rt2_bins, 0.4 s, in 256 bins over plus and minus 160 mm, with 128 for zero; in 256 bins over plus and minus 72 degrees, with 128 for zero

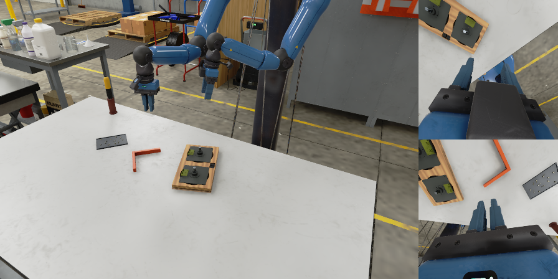R 587 -321 245, 0 -1 -100, 36 -93 1, 13. L 402 -144 279, 11 -13 -99, -75 -66 1, 59. Base. Camera 1395 426 791, -73 -41 -55, -49 87 1

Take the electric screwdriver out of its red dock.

0 128 128 128 128 128 128 219 128 128 128 128 128 128 95 128 74 128
